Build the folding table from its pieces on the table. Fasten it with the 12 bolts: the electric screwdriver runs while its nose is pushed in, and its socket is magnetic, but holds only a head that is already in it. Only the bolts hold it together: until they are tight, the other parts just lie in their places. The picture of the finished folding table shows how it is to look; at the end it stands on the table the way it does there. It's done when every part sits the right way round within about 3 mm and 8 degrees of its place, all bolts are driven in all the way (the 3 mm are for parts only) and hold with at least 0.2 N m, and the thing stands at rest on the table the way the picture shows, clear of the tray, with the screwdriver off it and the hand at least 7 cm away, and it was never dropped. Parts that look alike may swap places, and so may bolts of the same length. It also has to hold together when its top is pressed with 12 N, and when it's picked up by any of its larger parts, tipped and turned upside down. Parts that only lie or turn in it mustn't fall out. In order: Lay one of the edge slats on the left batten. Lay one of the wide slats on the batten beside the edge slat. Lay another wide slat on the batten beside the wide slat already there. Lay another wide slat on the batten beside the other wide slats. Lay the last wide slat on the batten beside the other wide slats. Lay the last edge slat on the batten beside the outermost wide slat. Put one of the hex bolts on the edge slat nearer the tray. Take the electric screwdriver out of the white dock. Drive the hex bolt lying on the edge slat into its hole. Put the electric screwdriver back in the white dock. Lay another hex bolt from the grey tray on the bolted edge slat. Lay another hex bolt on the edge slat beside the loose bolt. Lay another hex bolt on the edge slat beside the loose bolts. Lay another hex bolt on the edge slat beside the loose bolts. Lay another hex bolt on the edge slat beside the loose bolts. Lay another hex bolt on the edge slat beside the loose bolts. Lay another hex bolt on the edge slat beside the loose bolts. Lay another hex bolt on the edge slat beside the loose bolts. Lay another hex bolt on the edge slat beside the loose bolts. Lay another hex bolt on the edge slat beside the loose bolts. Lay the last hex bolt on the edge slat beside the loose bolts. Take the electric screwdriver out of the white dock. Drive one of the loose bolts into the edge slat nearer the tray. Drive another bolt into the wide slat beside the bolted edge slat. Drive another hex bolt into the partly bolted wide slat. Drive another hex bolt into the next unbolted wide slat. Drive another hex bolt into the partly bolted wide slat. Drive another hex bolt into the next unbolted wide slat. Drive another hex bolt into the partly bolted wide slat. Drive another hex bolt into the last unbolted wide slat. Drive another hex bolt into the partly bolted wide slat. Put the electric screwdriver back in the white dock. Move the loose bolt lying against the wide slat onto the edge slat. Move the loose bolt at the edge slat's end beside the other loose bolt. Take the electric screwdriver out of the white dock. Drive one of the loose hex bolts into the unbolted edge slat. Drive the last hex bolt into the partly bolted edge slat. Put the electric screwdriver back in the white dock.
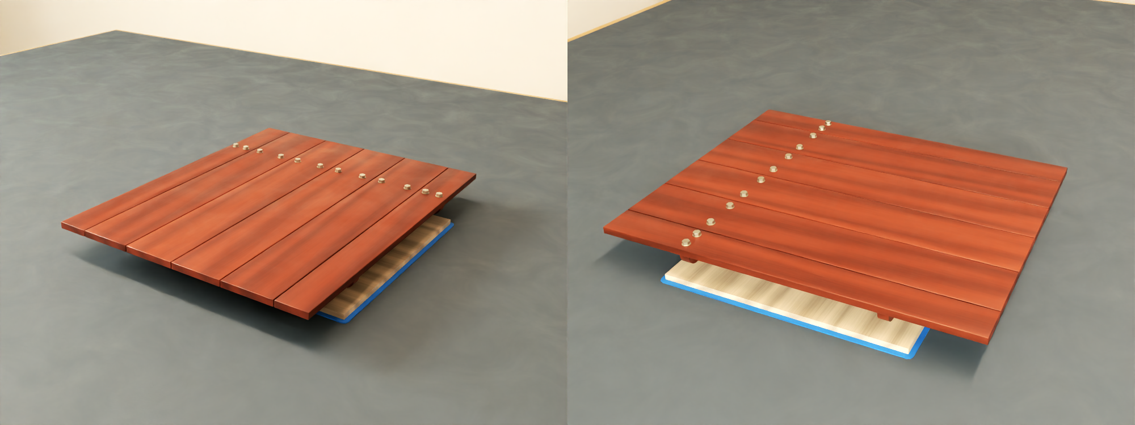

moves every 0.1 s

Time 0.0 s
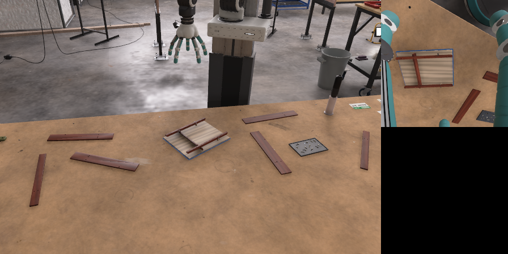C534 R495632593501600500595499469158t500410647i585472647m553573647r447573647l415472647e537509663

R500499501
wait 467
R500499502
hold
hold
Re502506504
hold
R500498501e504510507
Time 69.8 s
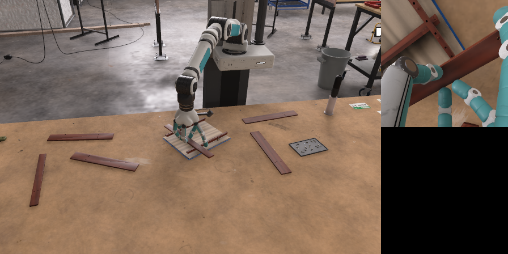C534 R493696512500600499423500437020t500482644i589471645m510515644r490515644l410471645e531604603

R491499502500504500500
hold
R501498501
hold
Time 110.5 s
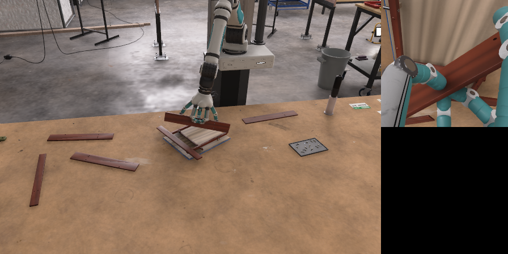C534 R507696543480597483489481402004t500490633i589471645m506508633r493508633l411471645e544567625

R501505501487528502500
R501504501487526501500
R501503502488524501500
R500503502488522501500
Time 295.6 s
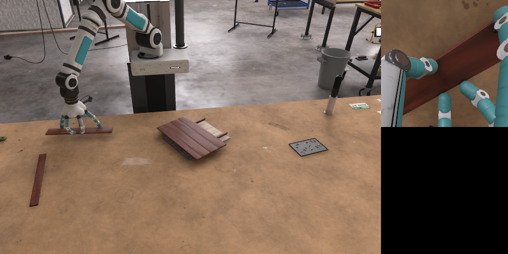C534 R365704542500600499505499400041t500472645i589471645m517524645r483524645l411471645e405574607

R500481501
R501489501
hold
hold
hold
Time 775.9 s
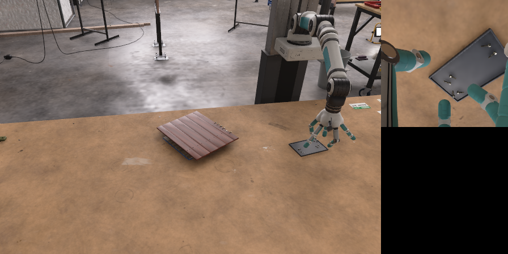C534 R644698513501600499475501597062t500460642i611464631m523532642r477532642l387463629e653601610

R503502526496476498500t500507492m495493491r505493491
R502502523497480498500t500507493m494492493r506492493
R501500512499490499500t500508496m494492496r506492496
Rm498498499
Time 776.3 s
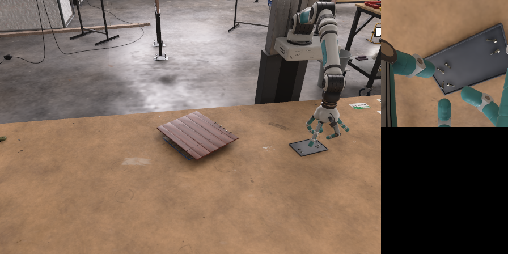C534 R645699521504600495452506587041t500470633i612463630m516523633r483523633l387463629e653590614

R500500500500500500500t500505500m498497500
Rt500504500
R500498501t500496502i499500500m498497499r502498499l501501501
R500498501t500504496i497501502m493491495r506492495l503501503
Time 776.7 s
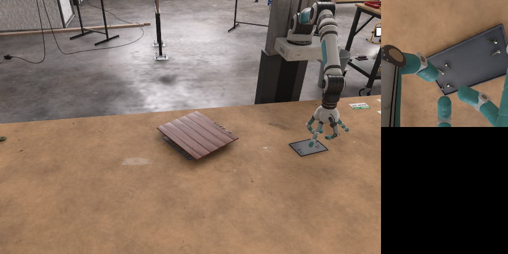C534 R645699520504600496452506587033t500474633i612464630m514520632r486519632l387463629e653590614

Rt500501499i501500499m500499500r500500501l500500499
R501508506499495500500t500505500m500499502r500499502l499500499
R502521514498488500500t500503502m499498503r501498503
R501527514498488499500t500504501m498497501
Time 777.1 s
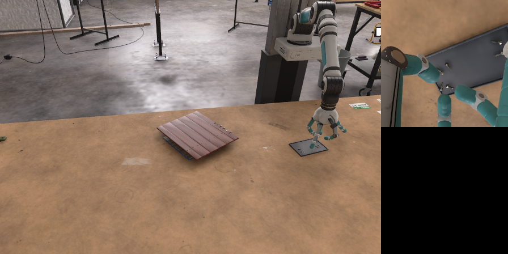C534 R646703523504600495445507583026t500478633i610464632m512516633r488516633l389464631e653589614

R500523507499493499500t500505500m497497500r503497500
R500515502499498500500t500505500
R501506501t500504497i501499499m497496497r503496497l499499499
Rt500507495i498500501m495493495r505493495l502500501
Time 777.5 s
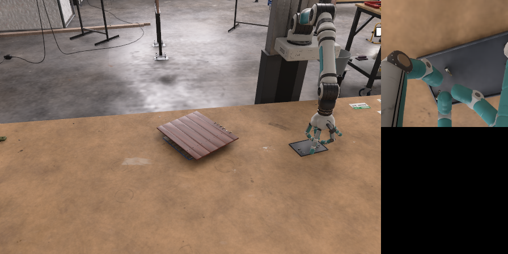C534 R646711524505600493440508579016t500484632i611464631m509513632r491513632l389464631e652591613

Rt500500501i502499497m501500500r499500500l497499497
Ri503499497m502502502l497499497
hold
Rr499502501
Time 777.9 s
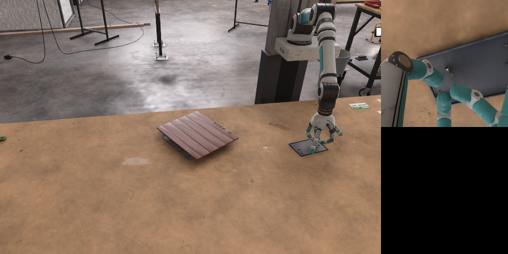C534 R646711524505600493440508579015t500484633i613463629m509512632r490512632l387463629e652591613

hold
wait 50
R499503499500499500500
R498510497500498500500
R498514497500497499500
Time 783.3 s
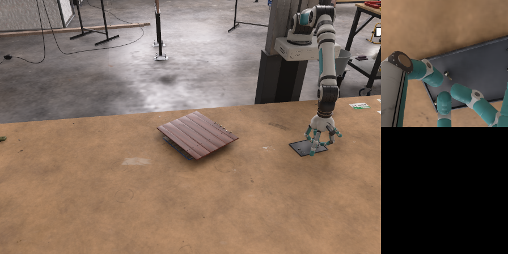C534 R646714523505600494438508578016t500484633i613463629m510512632r490513632l387463629e652593612

R499512497
R499509499500499500500
R499508500
R499506501
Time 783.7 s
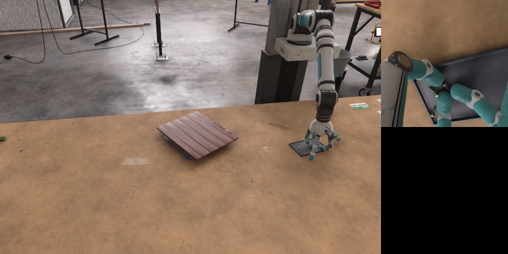C534 R645718523505600494437508577015t500484633i613463629m509512632r490513632l387463629e652598611

hold
Rm500501501
hold
Rr500501501
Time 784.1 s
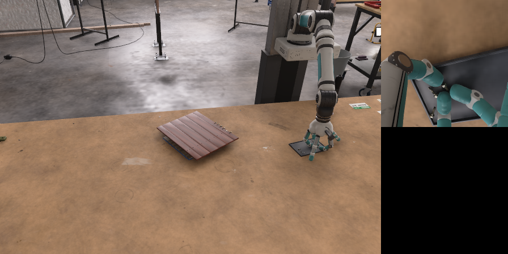C534 R645718523505600494437508577015t500484633i613463629m509512632r490513632l387463629e652598611

Rt500501499
R501500501501500501500t500501500r500500501
R501500500t500502499i498501502m499499500r501499500l501500501
R501500500501500501500t500504497i494502505m498497498r502498498l505502505
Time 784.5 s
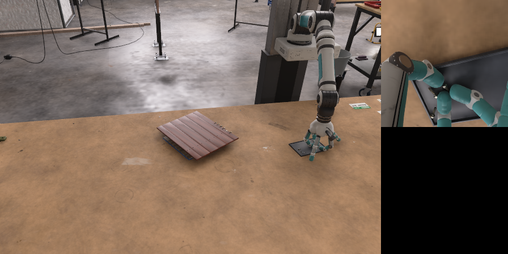C534 R645718522504600495437507577013t500485632i612463630m508512632r491512632l388463629e652599610

Rt500505497i494502505m498496498r503497498l506502505
R501500500501500501500i494502505l506502505
R501499499502500502500i494502505m498498499r502498499l506502505
Rt500499501i494502505m500501500r500500501l506502505
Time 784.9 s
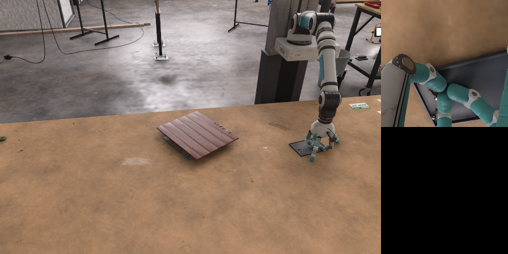C534 R646718522502600497437503578007t500489630i605466636m507509630r493510631l395466636e653601610

Rt500500501i494502504m499500500r501499500l506502504
Ri495502504l502501501
hold
Rt500501500i496501502l503501502
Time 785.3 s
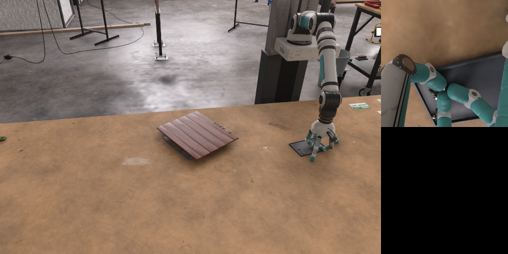C534 R646718522502600497437503578007t500489631i602467638m507509631r493509631l397467637e653601610

Ri499500501l504501503
R500500501501500500500i498501501
Rm498499500
Ri499500500l502501501
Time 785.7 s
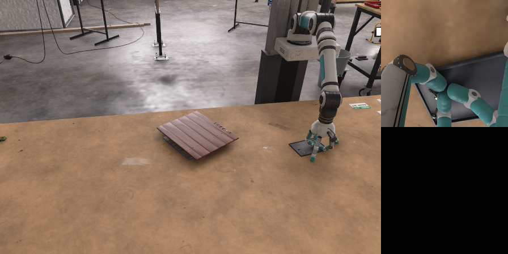C534 R646718522502600498437503578006t500490631i602467638m507509631r493509631l398467638e653601610

Ri497501502
Rr501499499
Ri499500500m499500500r501500500l499500499
R500499501t500497501i504498497m501502501r500502501l494498495
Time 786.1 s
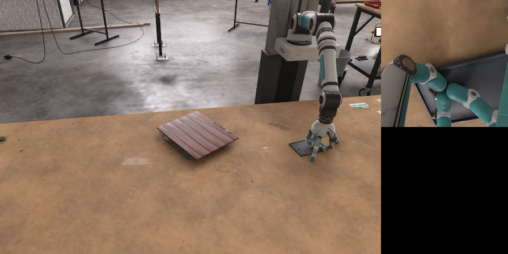C534 R646718522502600498437503578006t500490631i603467637m507508631r492509632l397467637e653601610

Rt500495502i507498495m502504501r499503501l493497495
Ri505498496m502504501l491497493
Ri507498494m502503501r498502501
Rt500498501
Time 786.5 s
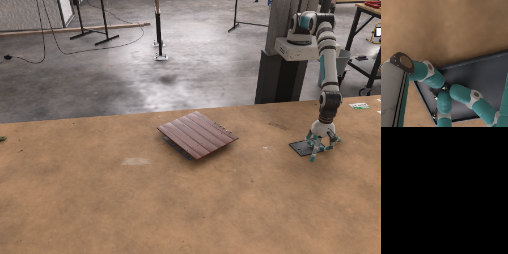C534 R646718522502600498437503578013t500486632i611464631m509512632r491512632l388464630e653601610

Rt500498501r500501500
Rt500500501i501500499m499499500r501499500
Rt500504501m497496500r503496500
hold
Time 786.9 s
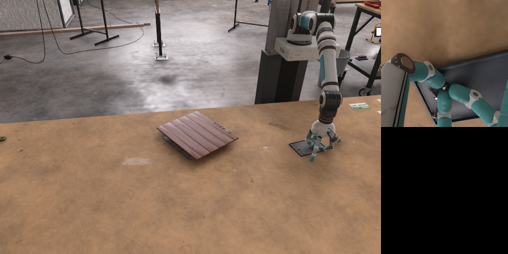C534 R646718522502600498437503578009t500488633i613464629m507510633r492510633l388464630e653601610

Rt500505500m497496500r503496500
Rt500505500m497496500r501500500
Rt500505500m497496500r500501500
Rt500500499m496495501
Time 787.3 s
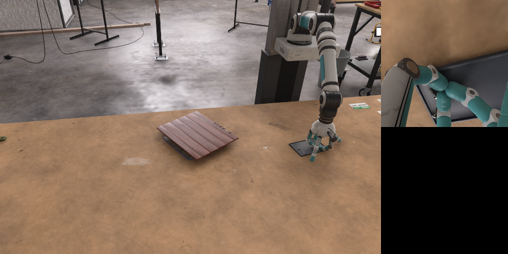C534 R646718522502600498437503578003t500492634i613464629m506506633r492510633l388464630e653601610

Rt500501498m498500499r502498498
Rt500503497i497501503m498500497r504496497l501500501
Ri494502505l503501503
Rt500503498i494502505l505502504
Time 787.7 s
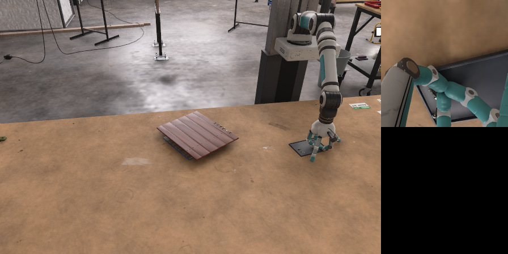C534 R646718522502600498437503578001t500493632i609465633m506505632r493509632l389464631e653601610

Ri494502505l505502504
Rt500502499i496501503m498500499r502497498l502501502
R498499502498500498500t500501500i500500501m499500500r501499500l498499499
R498499503496500496500t500499500i503499498m500501500r499500500l497499498
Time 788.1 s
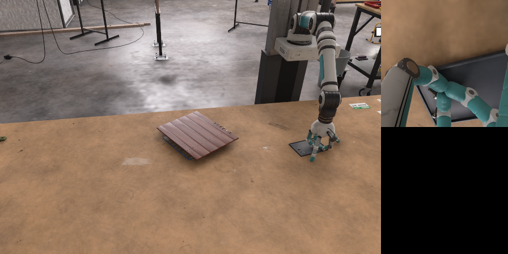C534 R646718522504600496437505578001t500493632i606466635m506505632r493509633l391465633e653600610

R498499503496500497500r499501500
Rt500499500m501501500
R500494501t500498500i501500499m501501500r499502500
R500488500t500497500i501500499m502503500r498503500
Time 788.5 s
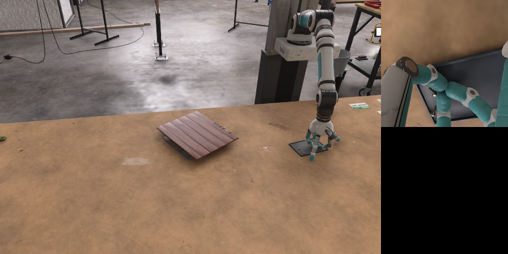C534 R645717522505600494437508577005t500491632i608465634m507506632r492510632l390464632e652598611

R499484500t500493500i503499497m503506500r497505500l499499499
R499485501r498504500l498499498
R500490501i506498494m502504501r500502500l498499498
Rr501500500
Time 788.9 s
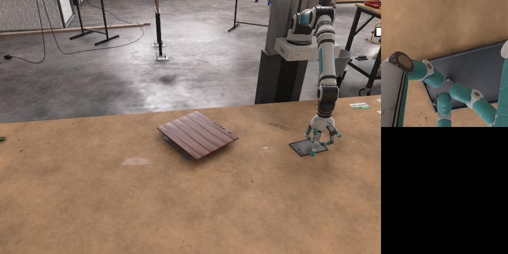C534 R645712522505600494437508577016t500485632i608465633m510512632r490514632l389464631e652594612

Ri504498496r501499500l498500498
R500499501
Rm500501500l498499498
R500498501t500498500i504499496m500502500r499501500l497499497
R499492499t500495500m502505500r497504500
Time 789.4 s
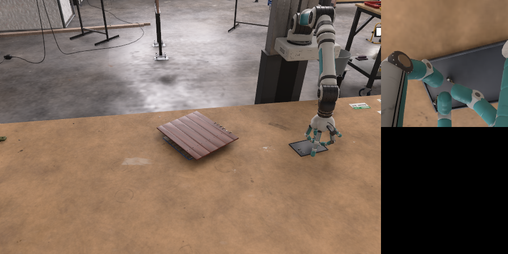C534 R646711522505600494437508577017t500483632i609464632m510513632r490514632l389464631e652594612

R499483495501500501500t500492500m505507500r495506500
R496475486502500502500t500490500m506508500r494508500
R494471477504500503500t500489500m507509500r494509500
R493474476504500503500t500489504m507509504r493509504
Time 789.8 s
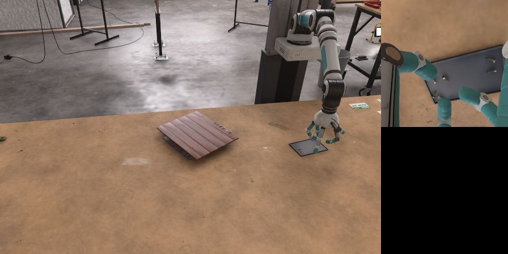C534 R644701515502600498437503577041t500471632i609464632m517523632r484523632l389464631e652597611

R494481481503500502500t500489508m507509508r493510508
R496489490t500490510m505507509r494508509
R498495497500500501500t500492509m505507509r495507509
R500498501m503505506
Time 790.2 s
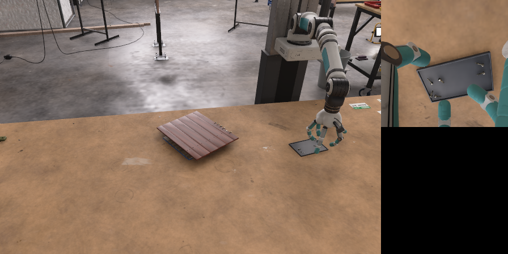C534 R642697511501600500437501577067t500458644i609464632m524533644r476533644l389464631e652605609

hold
hold
hold
hold
hold
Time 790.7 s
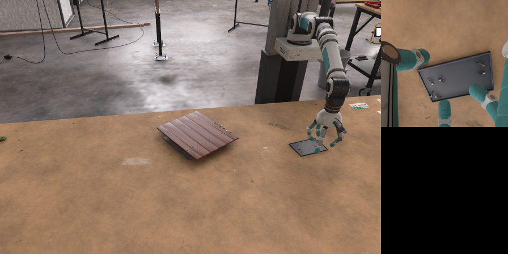C534 R643697511500600500437501577069t500457646i609464632m525535645r475534645l389464631e652605609

hold
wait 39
R500500505t500503496m498497496r502497496l499499498
R502501511t500504494m497496494r503496494
R504502520499499499500t500507491m496494491r504494491
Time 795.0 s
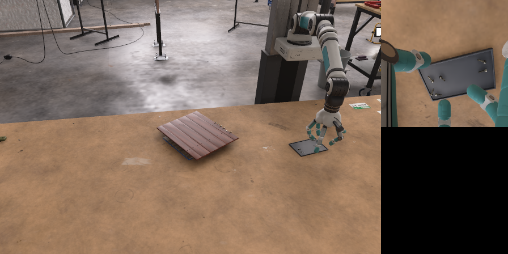C534 R643698514501600499437501577060t500461641i609464632m522531641r478531640l391464632e653602610

R506504529499498499500t500507492m495493491l497499497
R504504528499498499500t500504495m498496494r503497494
R502502515t500502498m498497497r503497496
R500500504r502497498
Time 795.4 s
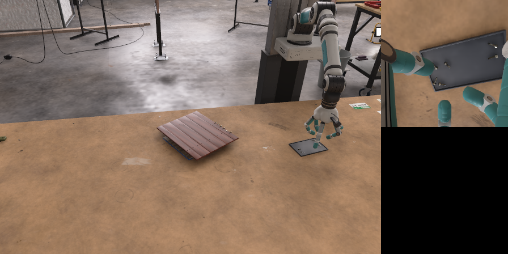C534 R645700522502600498435503576048t500467634i609464632m519525633r482526633l391464632e653590614

Rt500501498
Rt500505498m497496499r503496499
Rt500508499m497495500r503496500
Rt500503500m497496500r503496500
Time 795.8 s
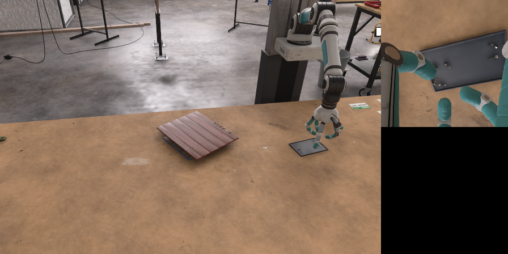C534 R645700522502600498435502576038t500473633i609464632m516522633r484522633l390464632e653590613

Rm497497500r502497500
Rt500502500
Rt500503499i503499497m499499499r501499499
Rt500507497i501500499m498496497r503497497l499500499
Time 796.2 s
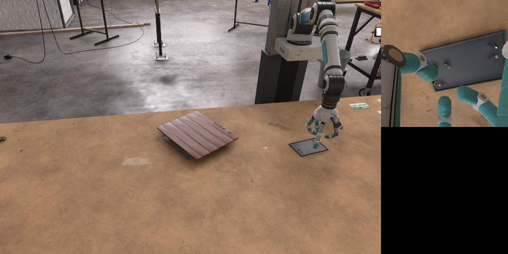C534 R645700522502600498435502576032t500475632i609464632m514519632r486519632l390464632e653590613

Rt500509495i498501501m495493495r505493495l502501502
R500506504t500512492i496501503m493490493r507490493l504502503
R501520508500499500500t500515489i496501503m491487490r509487490l505502504
R501527508t500509495i496501503m494492495r506492495l506502505
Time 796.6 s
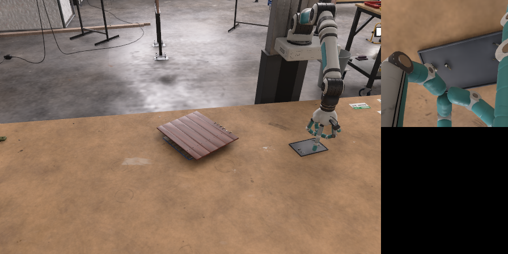C534 R645705524502600499434502576003t500491622i601467639m507507624r493508624l396466636e653591613

R501523505t500508498m494493496r505493497l506502504
R500513503t500505501m494495498r505495499l506502504
Rt500504501i500500499m495496498r505496499l504501503
R499500501t500491508i514495488m503507507r497507507l486496489
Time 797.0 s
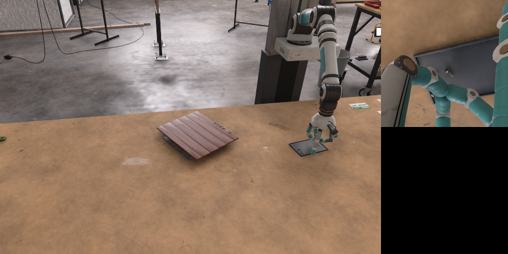C534 R645710525502600498434502575000t500493626i598468641m506505627r494505627l400468640e653594612

Ri515495487
Rt500492506i514495488r497507505
Rl496498496
Ri504499496
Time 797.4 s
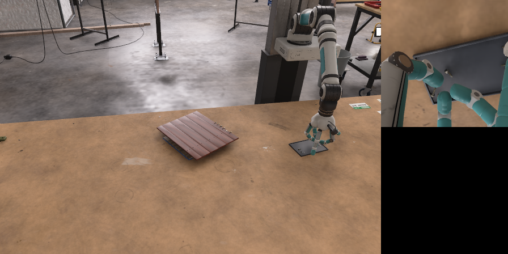C534 R645710525502600498434502575015t500484632i611464631m509512632r491513632l388463630e653594612

Ri503499497
Rm500501500
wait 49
R500500501
R499505500499500499500
R498512498
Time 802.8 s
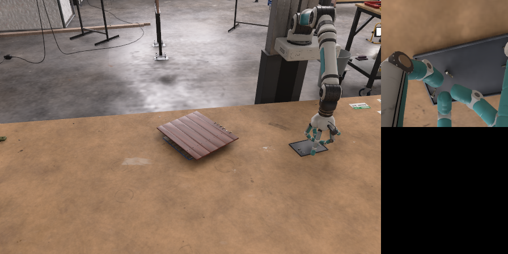C534 R645711524502600498434503575015t500484633i611464631m509513632r491513632l387463629e653594612

R498514498
R499512498
R499510500
R500508500
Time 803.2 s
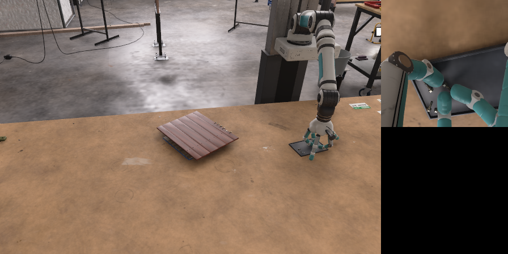C534 R644717523503600498434503575015t500484633i611464631m509513632r491513632l387463629e652599610

R500504501
R500501501
Rm501500501
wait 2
Rt500502500m500499501r501499501
